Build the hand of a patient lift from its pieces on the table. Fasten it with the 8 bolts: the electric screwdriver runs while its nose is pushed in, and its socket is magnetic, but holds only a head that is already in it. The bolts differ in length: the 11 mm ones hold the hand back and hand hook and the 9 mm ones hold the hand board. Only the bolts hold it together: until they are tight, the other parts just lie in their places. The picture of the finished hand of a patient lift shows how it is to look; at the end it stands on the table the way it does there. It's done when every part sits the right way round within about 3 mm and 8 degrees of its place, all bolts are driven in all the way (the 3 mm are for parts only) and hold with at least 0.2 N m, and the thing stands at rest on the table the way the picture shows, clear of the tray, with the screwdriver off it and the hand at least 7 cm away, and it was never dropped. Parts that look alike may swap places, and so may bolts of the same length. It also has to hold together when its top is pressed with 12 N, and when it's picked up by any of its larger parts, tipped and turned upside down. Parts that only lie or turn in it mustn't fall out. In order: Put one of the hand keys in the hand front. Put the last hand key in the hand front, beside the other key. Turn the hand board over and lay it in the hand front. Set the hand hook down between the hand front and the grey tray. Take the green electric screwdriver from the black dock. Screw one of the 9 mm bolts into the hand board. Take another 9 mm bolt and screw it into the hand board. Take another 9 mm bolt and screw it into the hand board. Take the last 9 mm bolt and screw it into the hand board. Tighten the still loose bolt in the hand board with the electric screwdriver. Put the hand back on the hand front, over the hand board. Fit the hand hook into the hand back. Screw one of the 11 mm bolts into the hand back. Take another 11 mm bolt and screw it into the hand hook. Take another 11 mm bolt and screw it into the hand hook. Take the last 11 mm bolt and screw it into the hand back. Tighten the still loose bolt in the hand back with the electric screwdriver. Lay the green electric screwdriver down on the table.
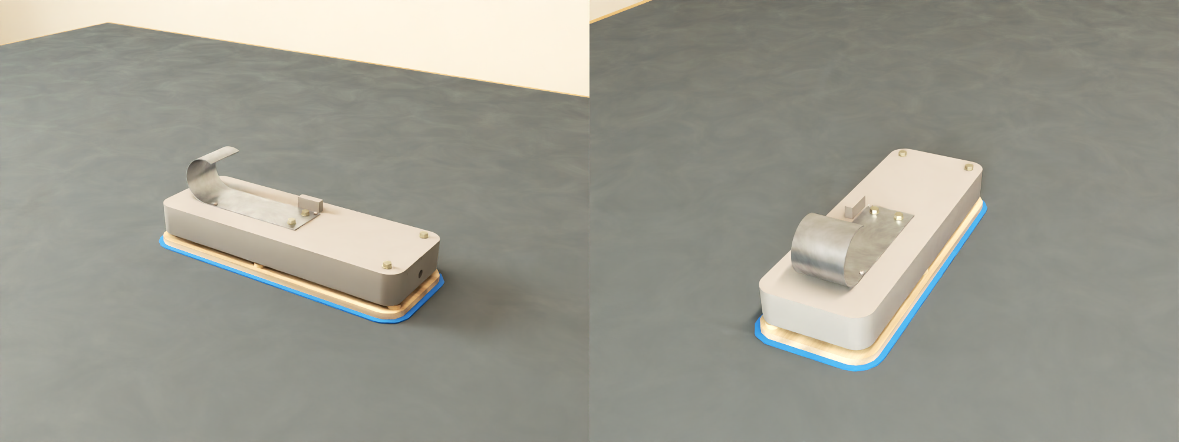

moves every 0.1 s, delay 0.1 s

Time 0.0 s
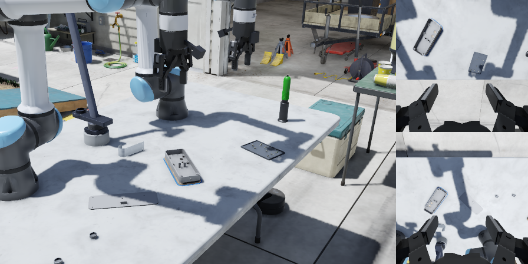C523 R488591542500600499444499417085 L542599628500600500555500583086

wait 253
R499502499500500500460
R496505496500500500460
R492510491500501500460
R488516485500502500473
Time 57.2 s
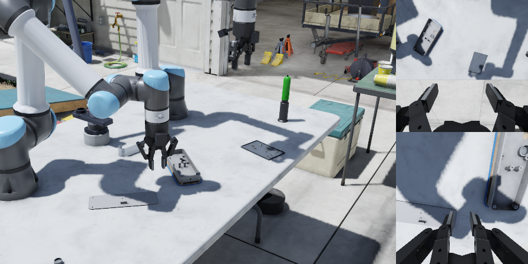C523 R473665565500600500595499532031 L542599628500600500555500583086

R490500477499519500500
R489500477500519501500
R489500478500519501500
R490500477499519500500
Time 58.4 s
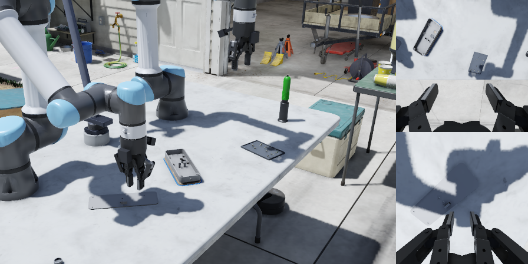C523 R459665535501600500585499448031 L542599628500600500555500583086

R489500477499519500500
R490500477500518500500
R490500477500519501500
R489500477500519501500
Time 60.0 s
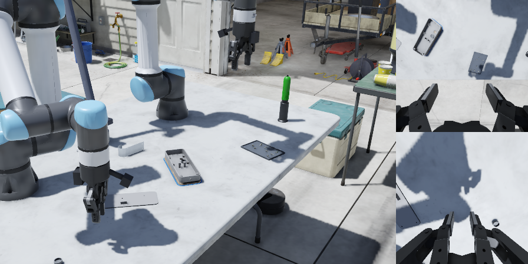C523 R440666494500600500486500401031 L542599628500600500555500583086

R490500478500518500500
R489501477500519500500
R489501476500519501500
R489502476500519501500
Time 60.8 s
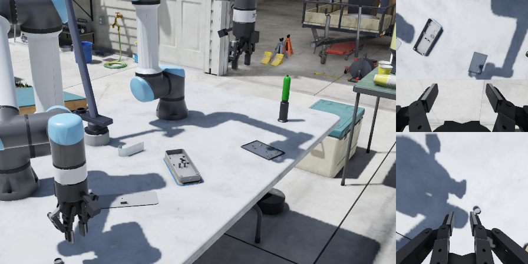C523 R431667473500600499433499425031 L542599628500600500555500583086

R490510480499518500500
R492509482499517500500
R493507484500514500500
R495505488500510501500
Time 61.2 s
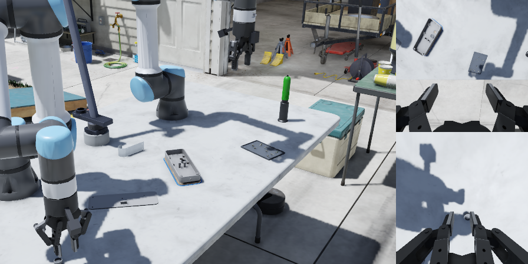C523 R427671465500600499416500446031 L542599628500600500555500583086

R497503492499506501500
R498502496499503500500
hold
hold
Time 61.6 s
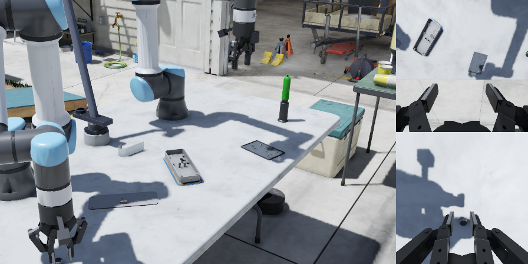C523 R425673461499600499410499456031 L542599628500600500555500583086

hold
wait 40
R499501502
R497503505
R495506508
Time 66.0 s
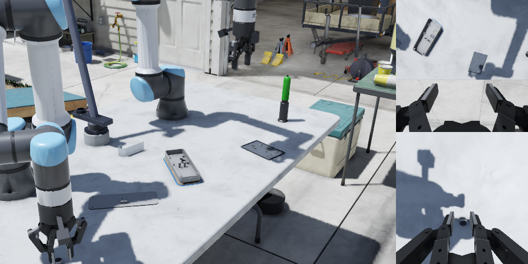C523 R425673461499600499410499456031 L542599628500600500555500583086

R493508511
R492510513
R493512512
R495511509
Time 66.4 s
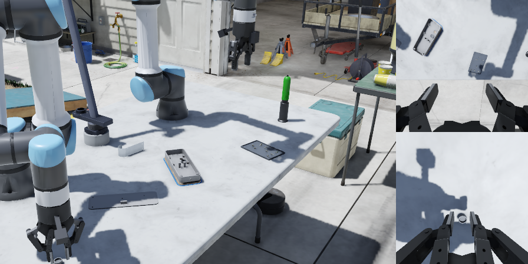C523 R422676465500600499410499456031 L542599628500600500555500583086

R497509505
R498506502
R499504501
R500502500
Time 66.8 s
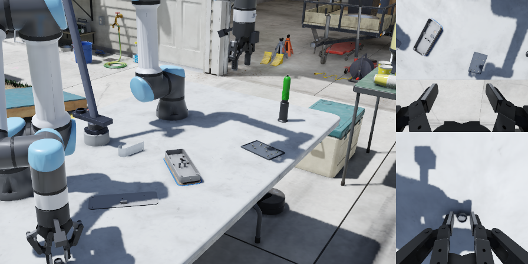C523 R421680468500600499410499456031 L542599628500600500555500583086

R500502500
hold
hold
R500500500500500500469
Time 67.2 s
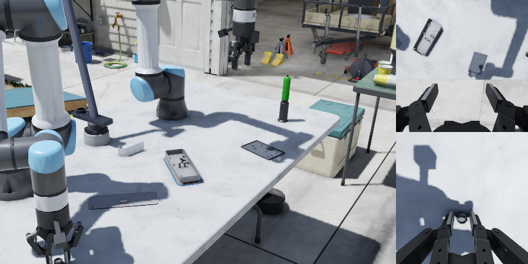C523 R421681468499600499410499456031 L542599628500600500555500583086

hold
hold
hold
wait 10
R500497501
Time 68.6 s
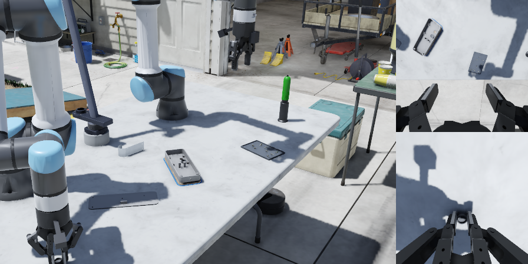C523 R421681468499600499410499456020 L542599628500600500555500583086

R501493502
R503486506500502500500
R506481512501505500500
R510476520500508500500
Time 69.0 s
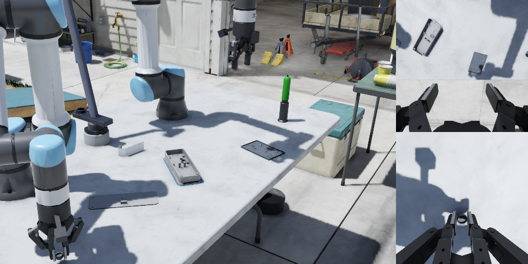C523 R421677470500600499409499458020 L542599628500600500555500583086

R513475528500511500500
R517477535500513500500
R519484539501514500500
R519490541501514500500
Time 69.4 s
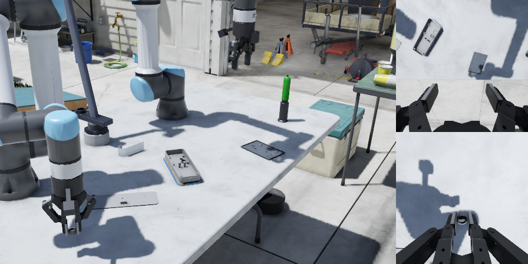C523 R428667484499600498403499474020 L542599628500600500555500583086

R520496542501514500500
R521500543501515500500
R521500544501515499500
R521500544501515499500
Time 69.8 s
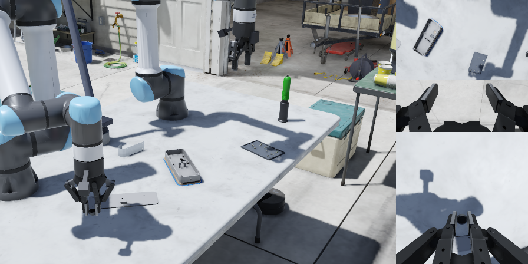C523 R437665502499600498400499497020 L542599628500600500555500583086

R522500544501515499500
R522500544501515499500
R521500543501514499500
R521500544501514500500
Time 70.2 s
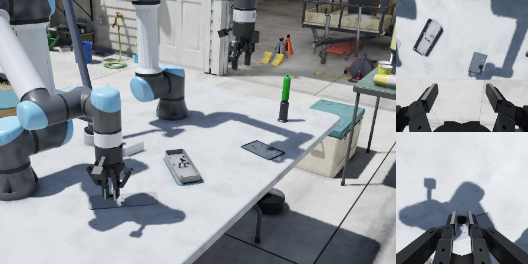C523 R446665522500600498402500519020 L542599628500600500555500583086

R522500544501514500500
R522500545501515499500
R521500545501515499500
R522501544501515499500
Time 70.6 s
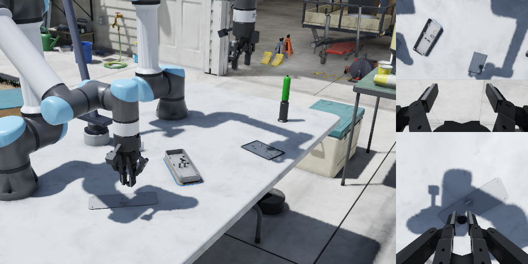C523 R455665541500600498408500540020 L542599628500600500555500583086

R522501544501515499500
R523500544501514499500
R523500545501514499500
R522500545501515500500
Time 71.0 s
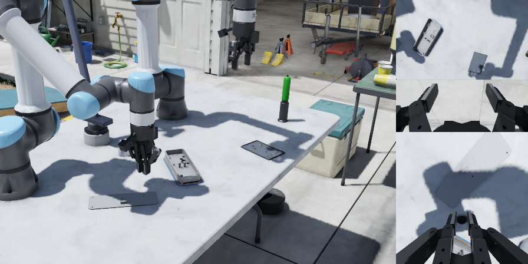C523 R464665561500600498419501559020 L542599628500600500555500583086

R522500545501515499500
R522501545501515499500
R521501544501514499500
R521502544501514500500
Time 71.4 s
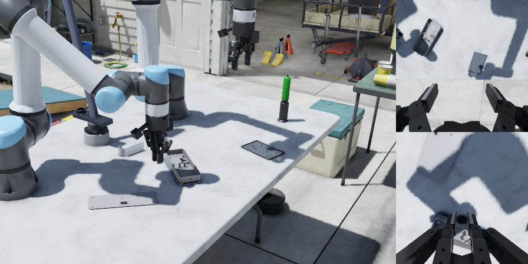C523 R473665580500600498435501576020 L542599628500600500555500583086

R522502544501515500500
R522504544501515500500
R521506543501514499500
R519508538501513499500
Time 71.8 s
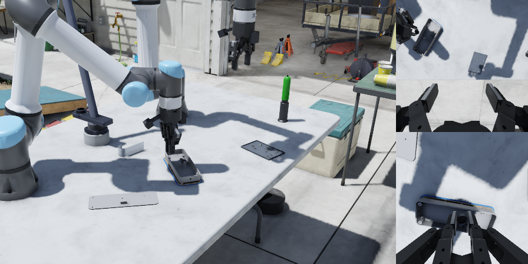C523 R484667602500600499456501590020 L542599628500600500555500583086

R516510531501511499500
R512510523501508499500
R508509515501505499500
R504506507
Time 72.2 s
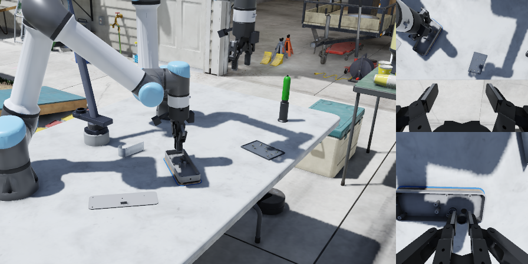C523 R488670612500600499467501594020 L542599628500600500555500583086

hold
hold
hold
hold
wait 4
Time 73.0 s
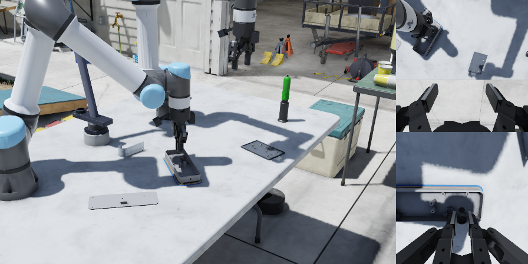C523 R489671613501600500468500595020 L542599628500600500555500583086

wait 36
R500502500
R501504500
R501507500
R500509500
R500510500
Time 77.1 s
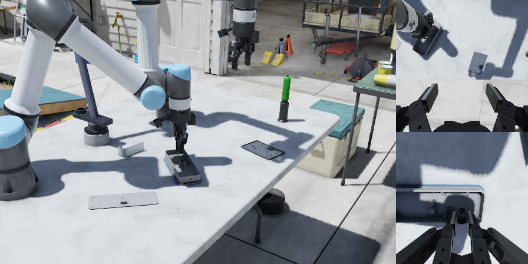C523 R489673613501600500468500595020 L542599628500600500555500583086

R500510500
R500508500
R500505500
R500503500
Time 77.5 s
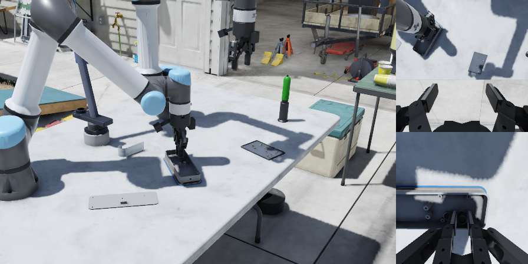C523 R489677613501600500468500595020 L542599628500600500555500583086

R499503500
hold
R500501500
R500500500500500501500
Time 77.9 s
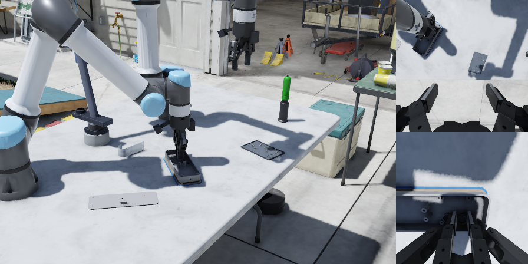C523 R489678613501600500468500595020 L542599628500600500555500583086

R500500500500500501515
R500500500500500500503
hold
hold
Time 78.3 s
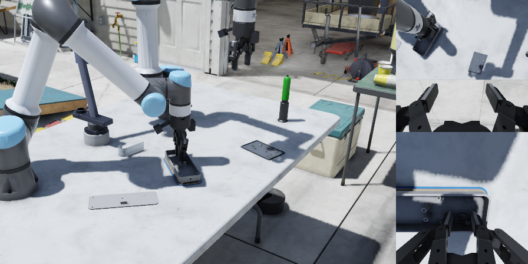C523 R489678613500600500468500595028 L542599628500600500555500583086

hold
R500499500
R500497500
R500495500
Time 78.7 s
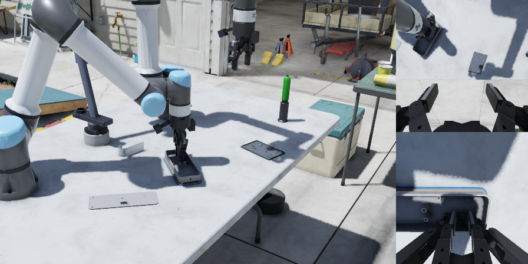C523 R489678613500600500468500595023 L542599628500600500555500583086

R500495500
R500496500
hold
hold
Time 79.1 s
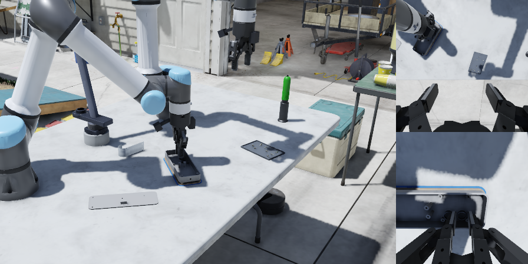C523 R489676613500600500468500595023 L542599628500600500555500583086

R500500500500500500487
hold
hold
hold
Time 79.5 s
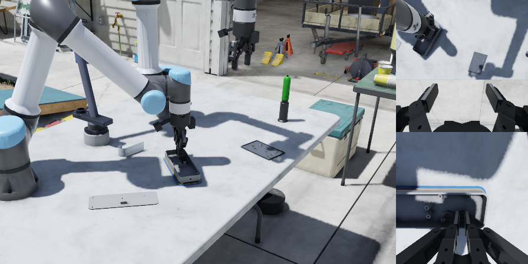C523 R489676613500600500468500595010 L542599628500600500555500583086

hold
R500501500
hold
R500502500
R500503500
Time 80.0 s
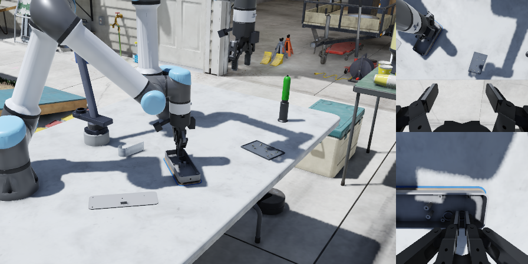C523 R489676613500600500468500595010 L542599628500600500555500583086

R500503500
hold
R500498500
R500494500
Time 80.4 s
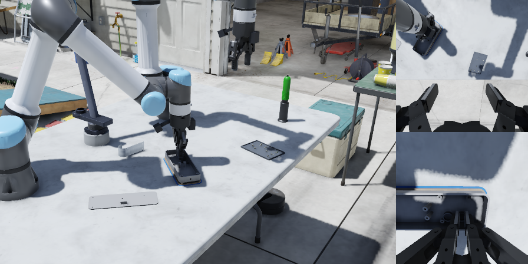C523 R489677613500600500468500595010 L542599628500600500555500583086

R500490500
R500489500
R500490500
R500493500
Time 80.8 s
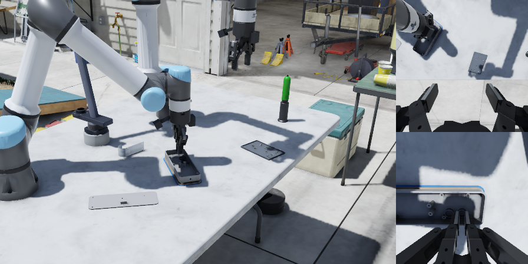C523 R489673613500600500468500595010 L542599628500600500555500583086

hold
R501499500
hold
R500500500
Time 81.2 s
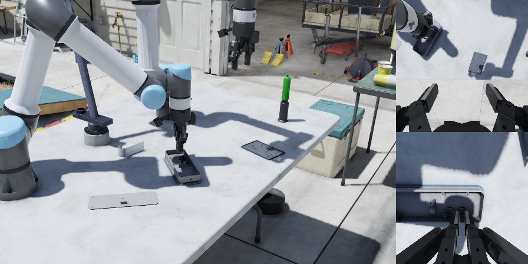C523 R489672613500600500468500595010 L542599628500600500555500583086

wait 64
R500500500500500500540
R497498497500500500540
R493496492500500500540
R487492485500499500534
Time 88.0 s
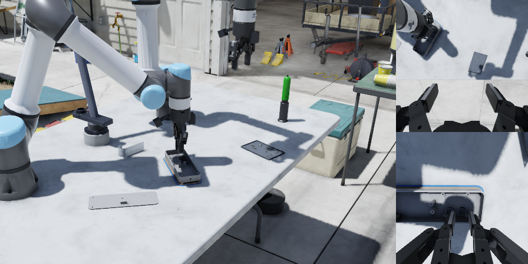C523 R489672613500600500468500595043 L542599628500600500555500583086

R481489479500498500500
R477487472500497500500
R474488466500496501500
R474491462500497501500
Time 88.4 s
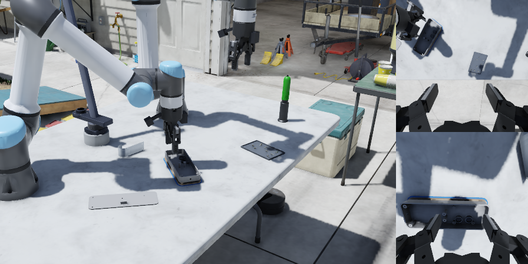C523 R481667604501600500465500594076 L542599628500600500555500583086

R474495459499497500500
R474498458499497500500
R475499458499496501500
R476500457499496501500
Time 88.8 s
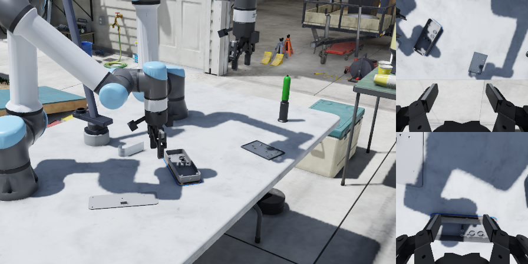C523 R470664586501600500461500592076 L542599628500600500555500583086

R476500457499497501500
R476500456499497501500
R476500457499497501500
R476500457499497501500
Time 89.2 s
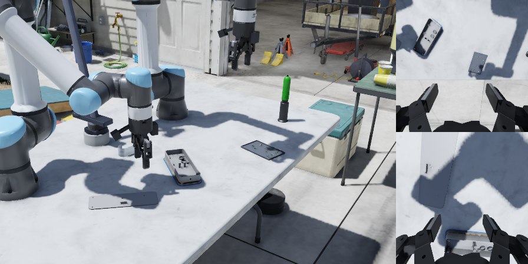C523 R459664567500600500456500590076 L542599628500600500555500583086

R476501457499497501500
R476501456499497501500
R475500456499496500500
R475500457499496500500
